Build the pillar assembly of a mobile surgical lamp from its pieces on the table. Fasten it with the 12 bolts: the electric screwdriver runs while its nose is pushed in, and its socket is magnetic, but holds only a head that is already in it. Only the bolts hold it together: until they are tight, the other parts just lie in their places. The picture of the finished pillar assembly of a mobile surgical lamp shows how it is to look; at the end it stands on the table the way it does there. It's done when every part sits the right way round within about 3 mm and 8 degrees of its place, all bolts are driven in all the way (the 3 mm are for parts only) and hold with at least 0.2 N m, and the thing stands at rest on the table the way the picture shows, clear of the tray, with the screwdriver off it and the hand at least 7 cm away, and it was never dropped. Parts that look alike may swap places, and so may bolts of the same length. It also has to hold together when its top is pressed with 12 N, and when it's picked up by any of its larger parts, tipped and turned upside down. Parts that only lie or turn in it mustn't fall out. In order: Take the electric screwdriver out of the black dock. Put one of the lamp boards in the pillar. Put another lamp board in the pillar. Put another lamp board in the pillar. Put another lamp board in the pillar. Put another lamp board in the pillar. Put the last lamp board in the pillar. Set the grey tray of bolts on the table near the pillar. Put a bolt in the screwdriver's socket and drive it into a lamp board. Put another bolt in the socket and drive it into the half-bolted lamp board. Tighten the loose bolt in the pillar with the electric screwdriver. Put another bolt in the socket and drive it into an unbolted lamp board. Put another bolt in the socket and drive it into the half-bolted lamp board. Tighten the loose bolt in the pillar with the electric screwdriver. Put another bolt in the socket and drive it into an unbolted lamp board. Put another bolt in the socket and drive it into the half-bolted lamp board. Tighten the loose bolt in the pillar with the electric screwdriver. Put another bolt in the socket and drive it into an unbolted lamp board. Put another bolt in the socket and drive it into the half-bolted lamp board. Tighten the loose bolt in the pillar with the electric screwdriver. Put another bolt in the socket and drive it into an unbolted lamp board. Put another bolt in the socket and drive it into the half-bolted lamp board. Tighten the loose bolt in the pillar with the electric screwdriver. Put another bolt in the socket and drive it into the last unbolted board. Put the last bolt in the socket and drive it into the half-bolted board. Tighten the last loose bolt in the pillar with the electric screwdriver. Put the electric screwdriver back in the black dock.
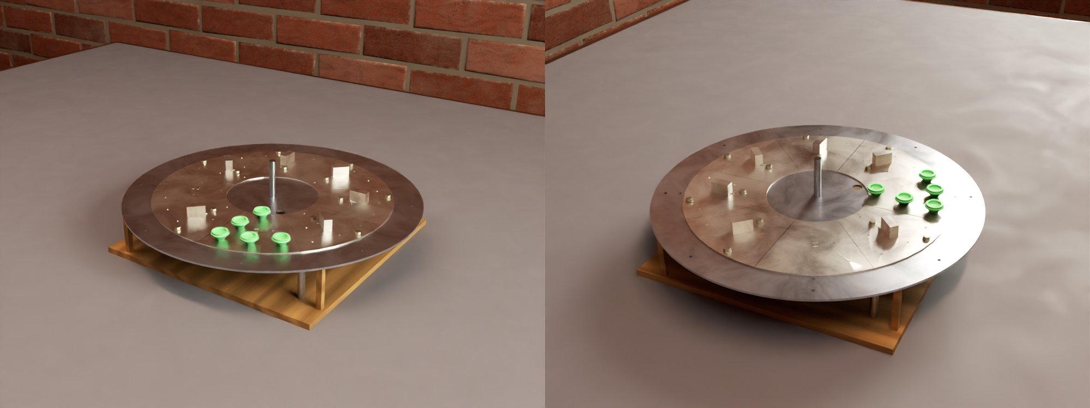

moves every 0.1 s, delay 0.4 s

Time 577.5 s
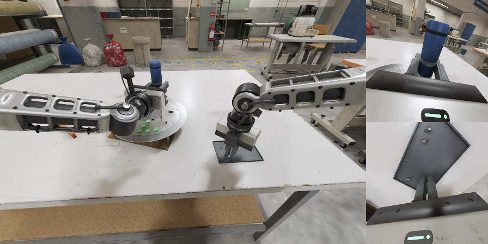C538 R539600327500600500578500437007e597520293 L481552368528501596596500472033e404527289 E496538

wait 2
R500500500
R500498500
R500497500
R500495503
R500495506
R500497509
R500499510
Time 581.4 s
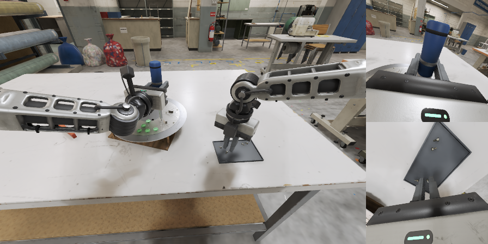C538 R538595332500600500578500437015e596519294 L481552368528501596596500472033e404527289 E496538

R497499496
hold
hold
hold
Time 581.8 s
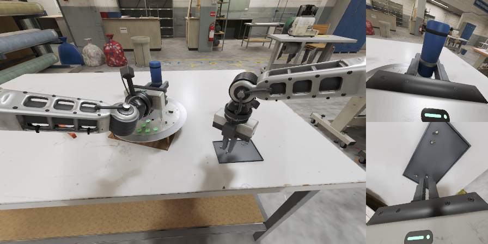C538 R536594329500600500578500437009e595517294 L481552368528501596596500472033e404527289 E496538

hold
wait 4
R500500500
hold
hold
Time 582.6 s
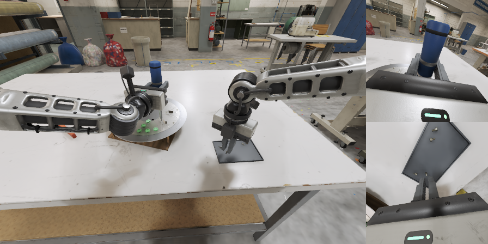C538 R536594329500600500578500437009e595517294 L481552368528501596596500472033e404527289 E496538

hold
hold
hold
hold
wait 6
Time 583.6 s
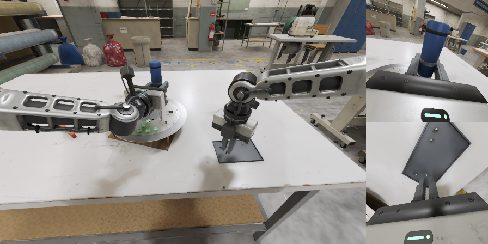C538 R536594329500600500578500437009e595517294 L481552368528501596596500472033e404527289 E496538

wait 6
R500500500
hold
hold
hold
hold
hold
R500501500
R500503500500499500500 L500500501
R500506499500498500500 L500501502
R500509499500497500500 L501502502
R500510498500497500500 L501502501e503498502
